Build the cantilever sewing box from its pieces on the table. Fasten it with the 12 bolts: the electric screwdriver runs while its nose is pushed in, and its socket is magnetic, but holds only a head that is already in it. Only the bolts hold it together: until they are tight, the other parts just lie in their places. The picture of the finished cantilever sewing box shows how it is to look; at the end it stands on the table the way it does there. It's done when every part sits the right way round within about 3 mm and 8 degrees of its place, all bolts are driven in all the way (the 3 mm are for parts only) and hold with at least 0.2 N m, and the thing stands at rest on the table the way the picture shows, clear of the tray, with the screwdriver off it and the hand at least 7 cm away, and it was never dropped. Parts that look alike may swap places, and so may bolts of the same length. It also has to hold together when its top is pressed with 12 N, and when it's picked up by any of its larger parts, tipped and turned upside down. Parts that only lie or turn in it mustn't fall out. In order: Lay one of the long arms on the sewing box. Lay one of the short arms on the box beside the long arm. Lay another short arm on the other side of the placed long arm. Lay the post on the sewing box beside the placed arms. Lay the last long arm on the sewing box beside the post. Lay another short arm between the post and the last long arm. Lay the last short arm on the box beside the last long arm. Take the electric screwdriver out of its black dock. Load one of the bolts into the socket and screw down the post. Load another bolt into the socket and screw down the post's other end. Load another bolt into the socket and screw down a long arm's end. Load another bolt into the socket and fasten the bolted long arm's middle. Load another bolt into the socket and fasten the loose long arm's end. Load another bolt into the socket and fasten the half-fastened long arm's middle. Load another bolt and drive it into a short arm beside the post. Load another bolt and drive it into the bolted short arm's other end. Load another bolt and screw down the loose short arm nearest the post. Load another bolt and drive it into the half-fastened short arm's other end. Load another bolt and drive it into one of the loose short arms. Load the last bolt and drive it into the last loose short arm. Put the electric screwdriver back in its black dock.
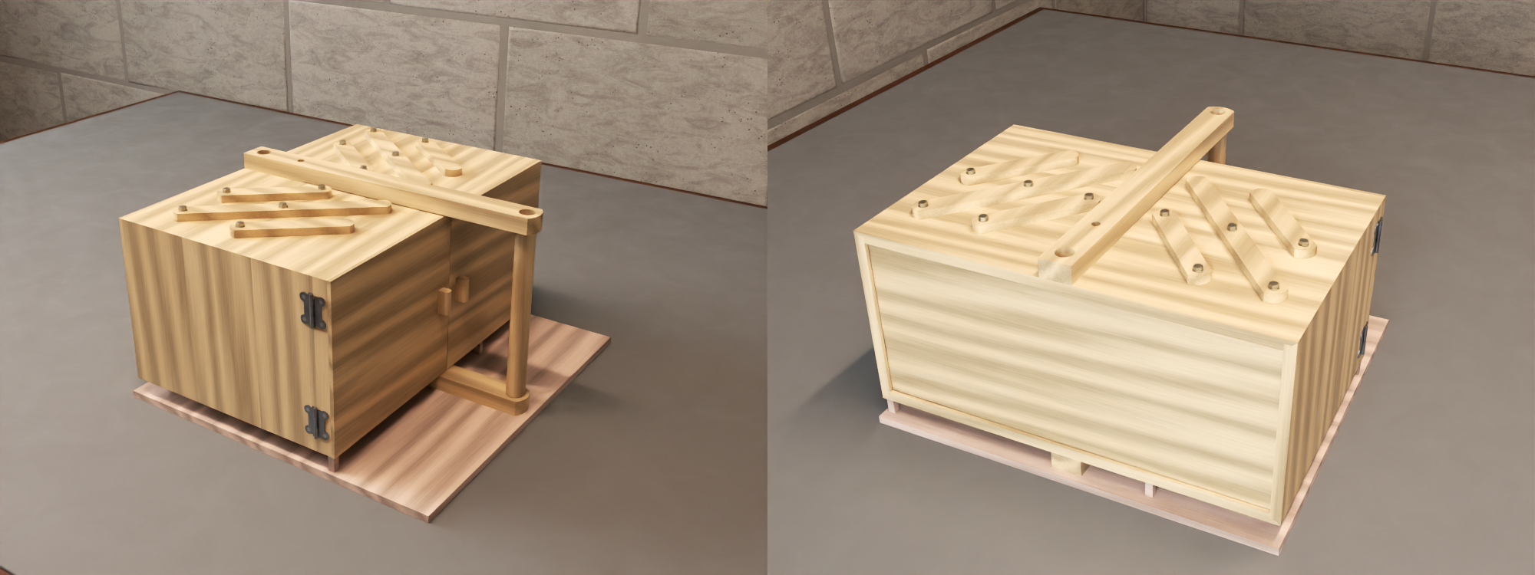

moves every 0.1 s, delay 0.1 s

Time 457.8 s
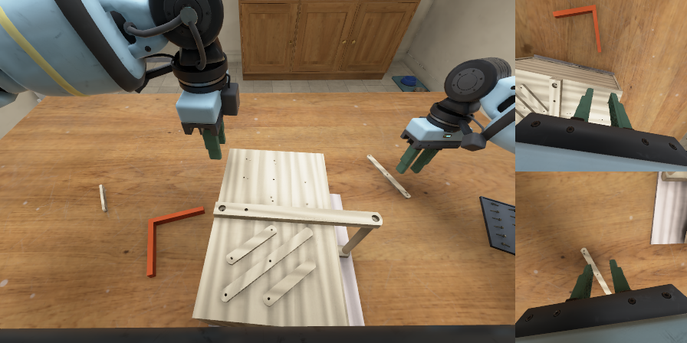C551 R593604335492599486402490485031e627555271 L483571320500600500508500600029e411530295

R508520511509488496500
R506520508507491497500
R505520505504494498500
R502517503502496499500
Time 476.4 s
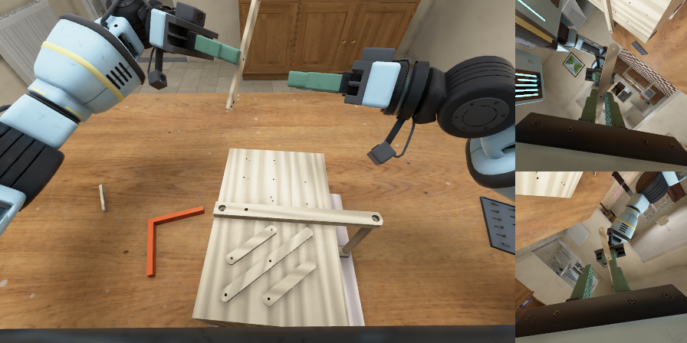C551 R516543330411517542455449426030e624567271 L495539338587513452538545580015e417554297

R542508491492500482500 L506516487513507511500
R542509492492500482500 L506516487513507511500
R542509493491500483500 L506515488513507511500
R542509493491500483500e512480486 L506516489513507511500
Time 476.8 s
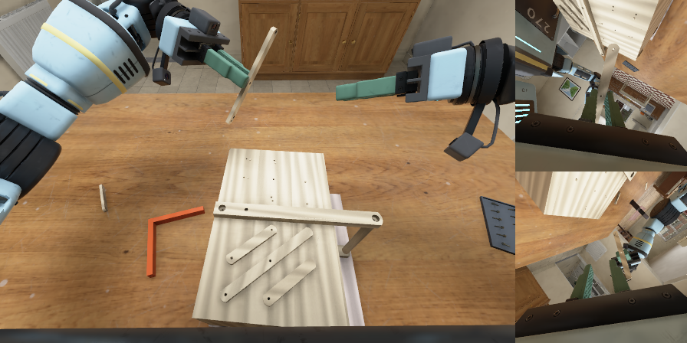C551 R535546326419544538443454432030e633557262 L498546332577536448540536584015e418550298

R543510493492500483500 L506516489513507511500
R544510493492500483500 L505517489513507511500
R544509492491500482500 L505516489513507511500
R543508492491500482500 L505515490513507511500
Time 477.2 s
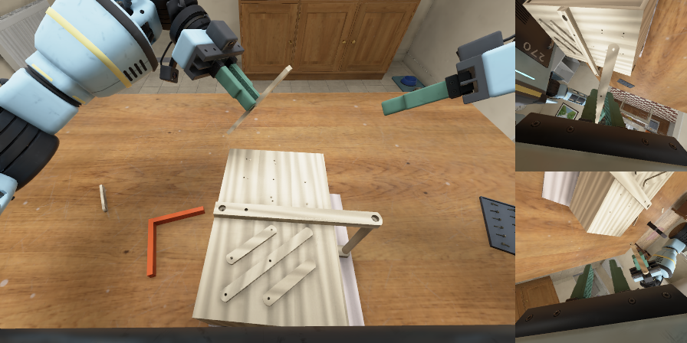C551 R553551323433567532432462437030e638550256 L500553328564558449544527586015e419547298

R542507492492500483500 L505515490513507511500
R539506493493500485500 L506515490513507511500
R529505495494500488500 L506515490513507511500
R519504497496500492500 L506515491513507511500
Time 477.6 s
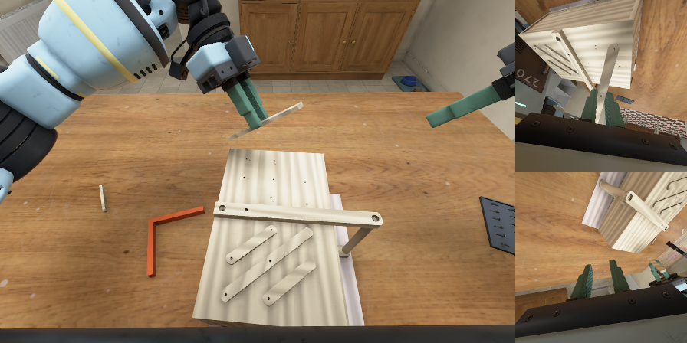C551 R571553319450584523425472440030e640546254 L503560323548576456550518585015e421543299

R509502499498500496500 L505515492513507510500
L505515492513507510500
R500501501500500499500 L505514491513507511500
L505514491513507511500
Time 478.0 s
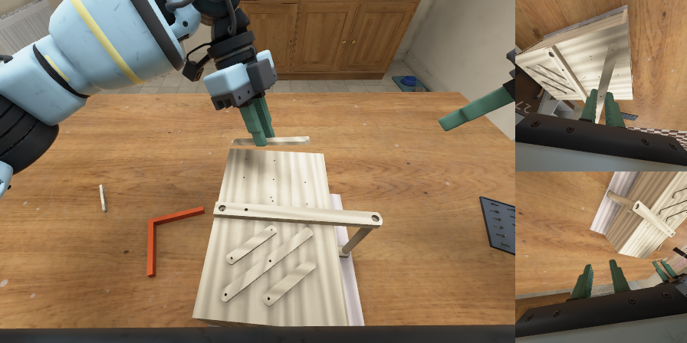C551 R574554319455587521423474441030e640545254 L505567319530590469556510582015e423539300

R500500500 L505513491514507511500
L505513491513507511500
L505512491513507511500
L505513492512507510500
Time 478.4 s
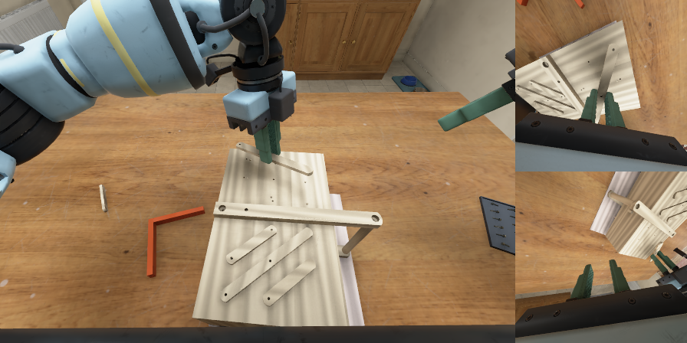C551 R574554319455587521423474441030e640545254 L507572316514597483563504578015e428535300

L505515494510506508500
L503516496508504506500
L502515498505502504500
L501513499
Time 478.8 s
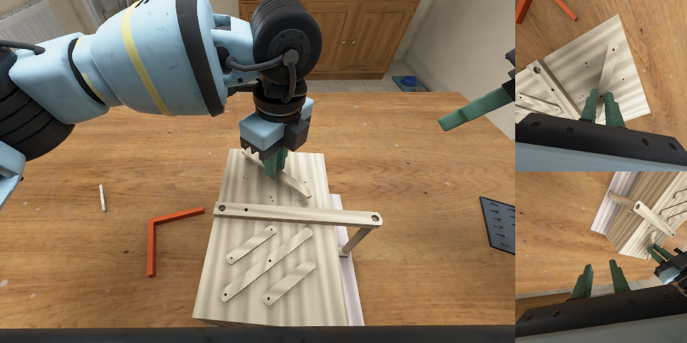C551 R574554319455587521423474441030e640545254 L508579313500600499569501572015e433533300

L500509500
L499505500
hold
L500500500
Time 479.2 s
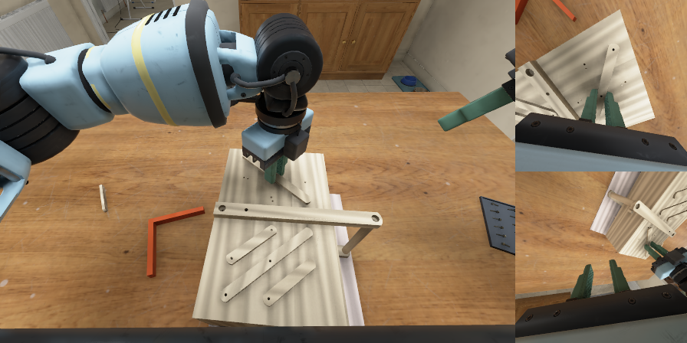C551 R574554319455587521423474441030e640545254 L509582313500600499569501572015e433535300

hold
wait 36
L500501500500501500500
L500503499501502500500
hold
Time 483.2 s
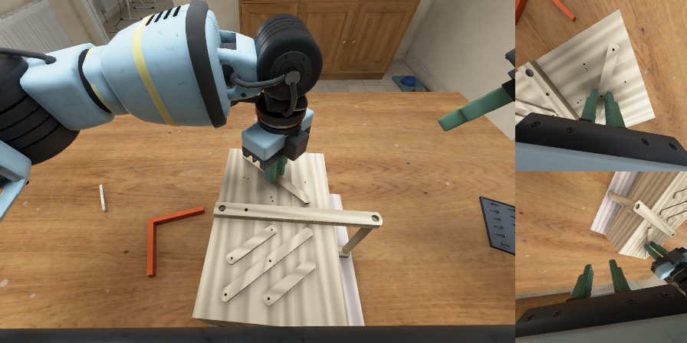C551 R574554319455587521423474441030e640545254 L509583313500600499570501571015e433535300

hold
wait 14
L499500499
hold
hold
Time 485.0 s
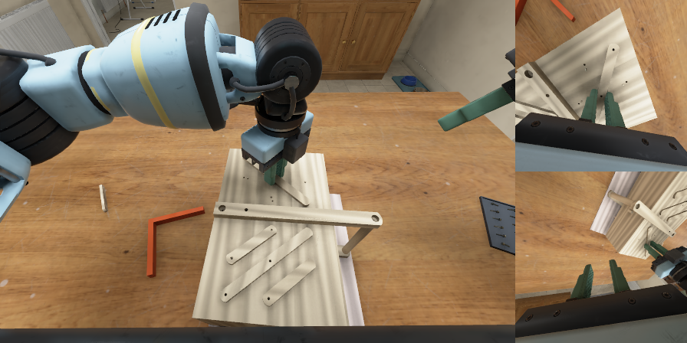C551 R574554319455587521423474441030e640545254 L508583312500600500571500571015e433535300

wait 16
L500500501
hold
hold
hold
hold
hold
hold
L500502500
L500503500
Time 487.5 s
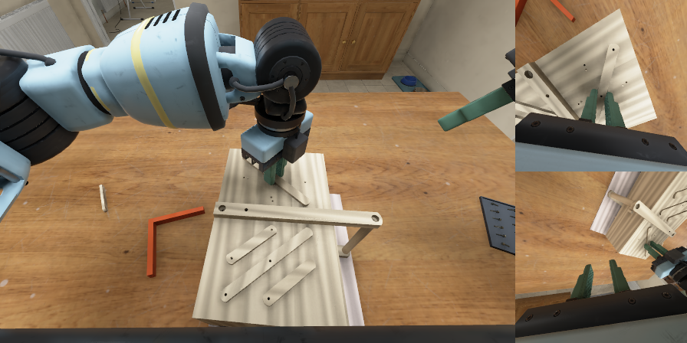C551 R574554319455587521423474441030e640545254 L508583313500600500571500571015e433535300

L500503500
L500503500
L500503500
L500503500
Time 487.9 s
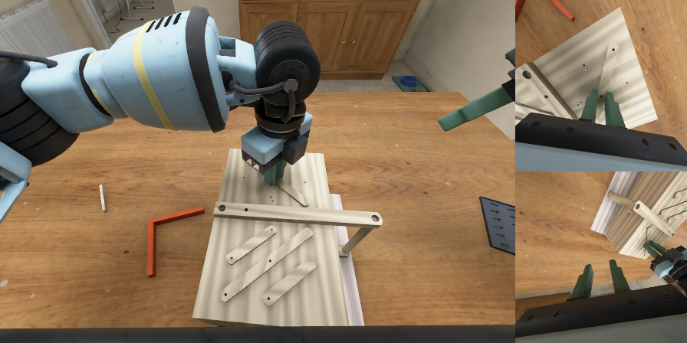C551 R574554319455587521423474441030e640545254 L508584313500600500570500571015e433536301

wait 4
Le501507501
Re501497499
hold
hold
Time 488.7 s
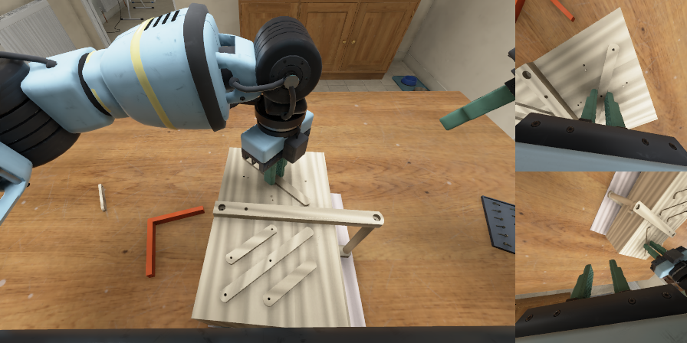C551 R574553318455587520423474441030e640544254 L508583312500600500570500571015e433536300

R500501500 L499502500
L499501500
hold
L499501500500500500514
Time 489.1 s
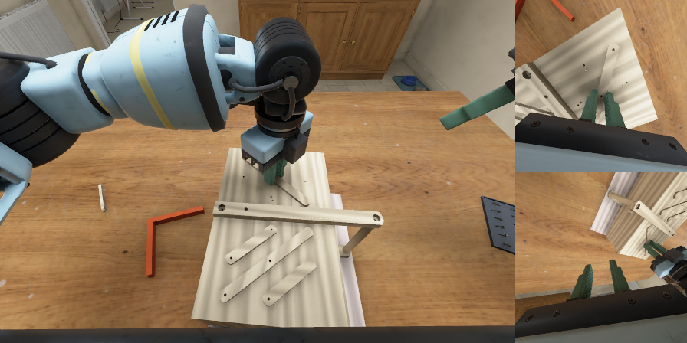C551 R574553319455587521423474441030e640543253 L508583312500600500570500571015e433536300

L500500500
L500496500
L501490500500500500492
L500483500
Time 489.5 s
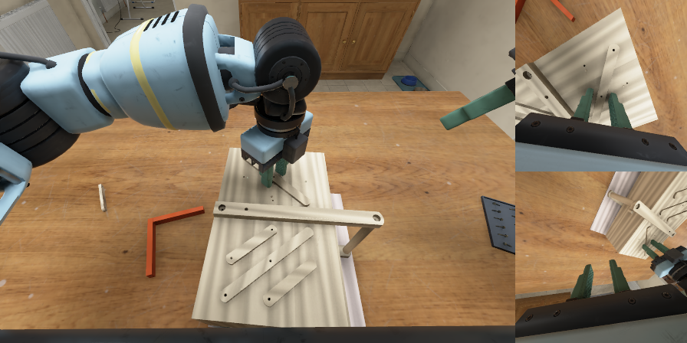C551 R574553318455587521423474441030e640543253 L508582312500600500570500571029e433536300

L500477500
L500478500
L500484500
L500490500
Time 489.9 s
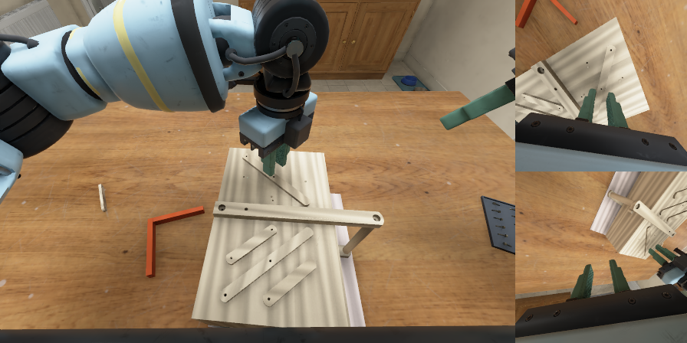C551 R574553318455587521423474441030e640543253 L508575313500600500570500571021e433532300

L500496500
hold
L500500500
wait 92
L499500500
L493501500500501500500
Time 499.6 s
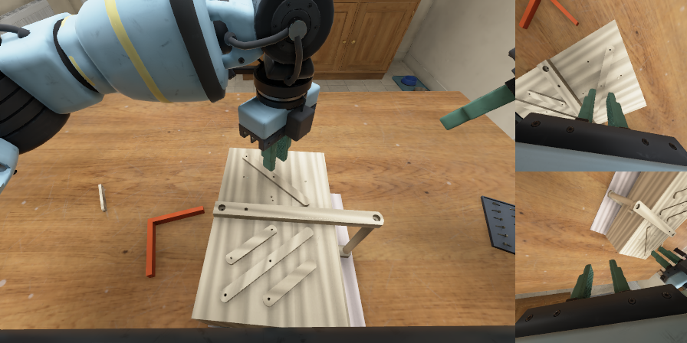C551 R574553318455587521423474441030e640543253 L508571312500600500570500571021e433530300

L484501501
L471503502500502500500
L460505503499503500500
L453507504499503500500
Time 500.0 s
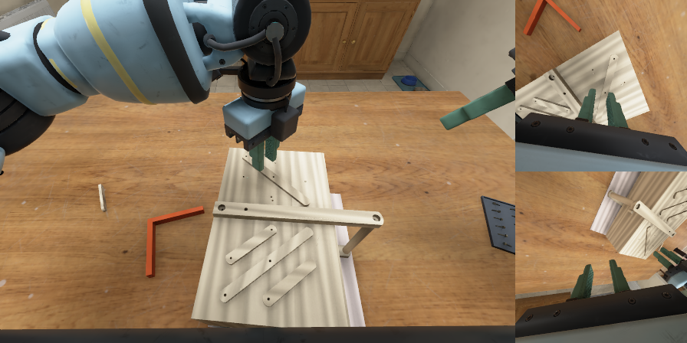C551 R574553318455587521423474441030e640543253 L501572313500600500572500570021e427531299

L452509504500503501500
L452512503500503501500
L452514503500503500500
L452517503500503500500
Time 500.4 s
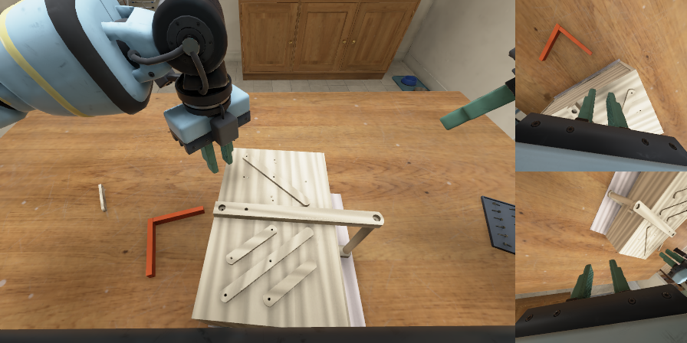C551 R574553318455587521423474441030e640543253 L481576314499600500575501566021e408535295

L453520504500504501500
L453521505500504501500
L453522504499504500500e465508475
L454521504500503500500
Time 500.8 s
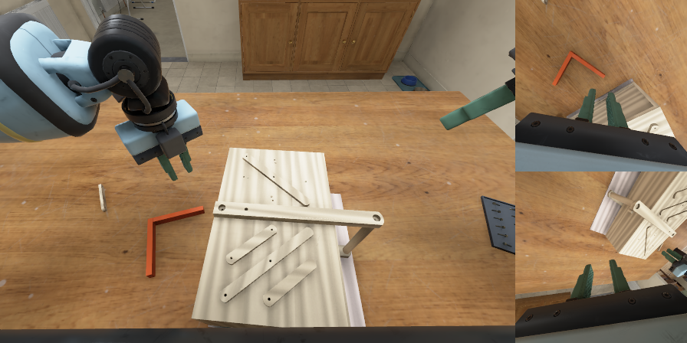C551 R574553318455587521423474441030e640543253 L460584316499600500578501562021e391541286

L454521503500503500500
L454522502500503501500
L454522503500504501500
L454522502500504500500
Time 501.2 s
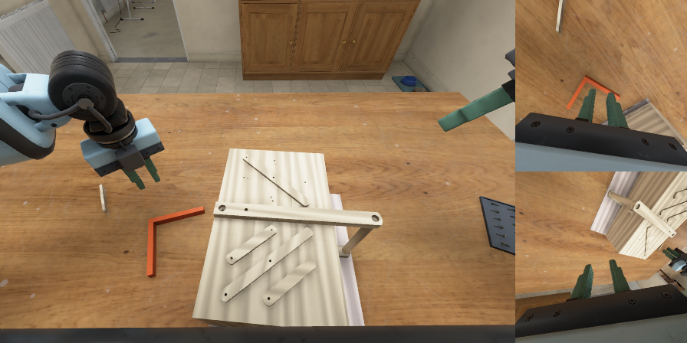C551 R574554319455587521423474441030e640544253 L440594317499600500581501558021e378545275

L453522502500503500500
L453521503500503500500
L452522504500504501500
L454521503500504501500
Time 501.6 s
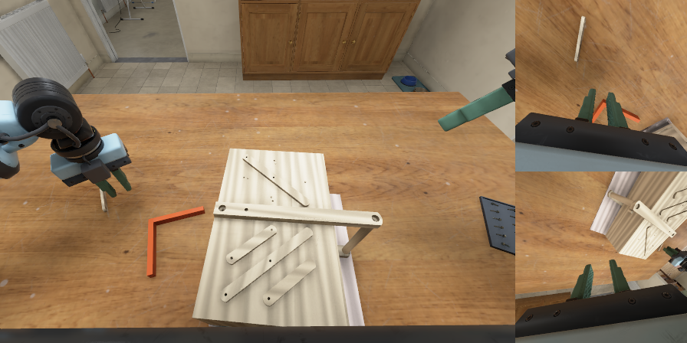C551 R574554319455587521423474441030e640544253 L420604318499600500584501554021e369548263

L459520502500503500500e489500481
L469521502
L481520501501501500500
L492516500
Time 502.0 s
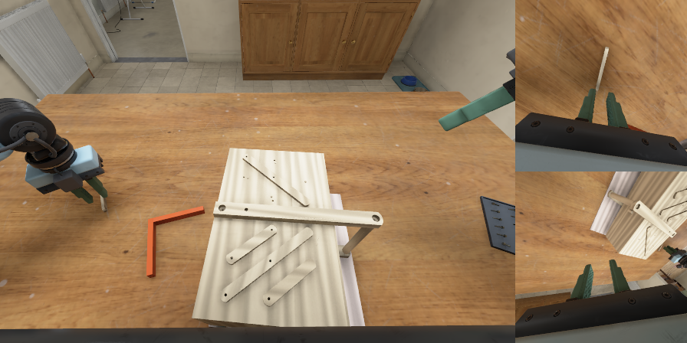C551 R574554319455587521423474441030e640543253 L403613319499600499587501550021e364549255

L498511500
L501506500
hold
hold
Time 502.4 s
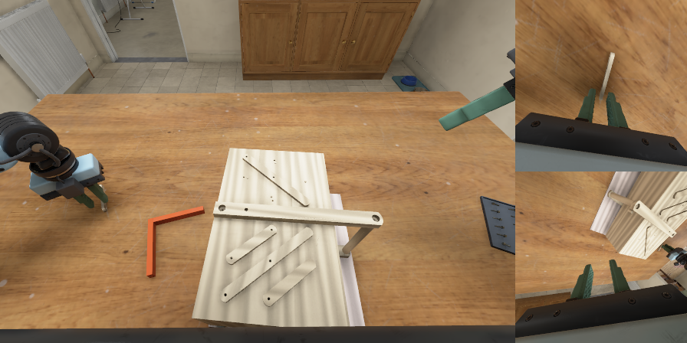C551 R574554319455587521423474441030e640543253 L401618319499600500587501549021e364550254

hold
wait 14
L501504500
L502510500
L502511500
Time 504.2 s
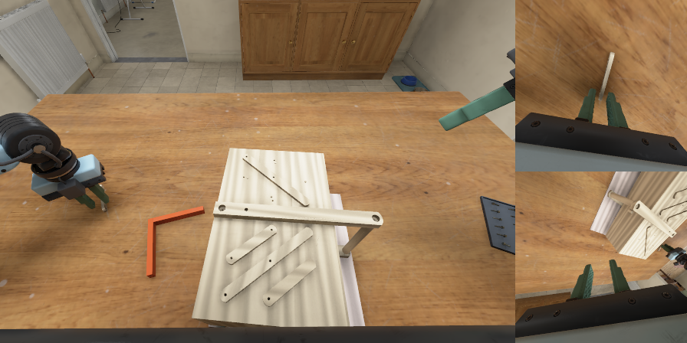C551 R574554319455587521423474441030e640543253 L401619319499600500587501549021e364550254

L501509500
L500506500
L500505499
L500503500
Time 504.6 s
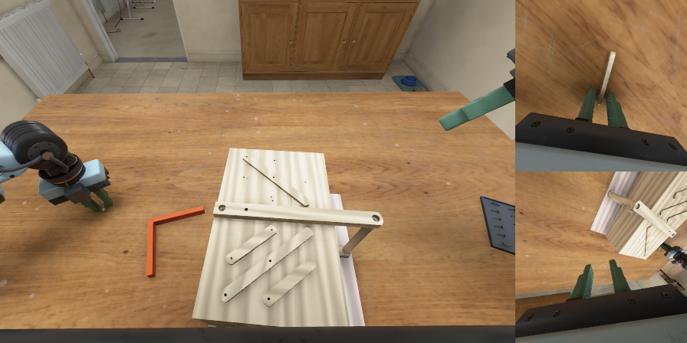C551 R574554319455587521423474441030e640543253 L401623319499600500587501549021e364552255

hold
L500500500
L500500500500500500479
hold
